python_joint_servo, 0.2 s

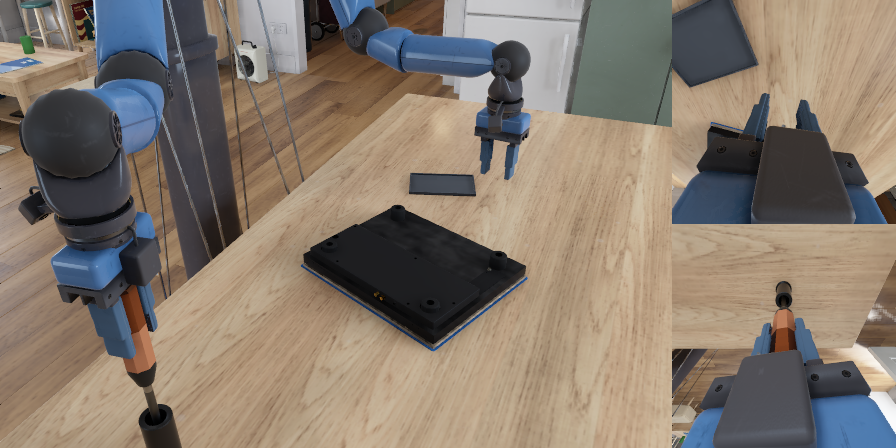R joints 45 35 72 0 -108 -64, 470 -609 229, 0 0 -100, 32 -95 0, 31. L joints 0 19 75 0 -93 90, 555 215 91, 1 -1 -100, 100 0 1, 40. Torso joints 761. Base. Camera 923 -855 638, -51 69 -52, 82 58 -4
right.servo_j([0.792, 0.619, 1.263, 0.007, -1.884, -1.118])
right.gripper.move(0.031)
left.servo_j([-0.003, 0.326, 1.303, -0.007, -1.623, 1.573])
left.gripper.move(0.040)
torso.move(0.761)
base.move(0.000, 0.000, 0.000)

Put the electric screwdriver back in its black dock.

right.servo_j([0.791, 0.603, 1.213, 0.007, -1.816, -1.118])
right.gripper.move(0.000)
left.servo_j([-0.002, 0.325, 1.305, -0.007, -1.624, 1.572])
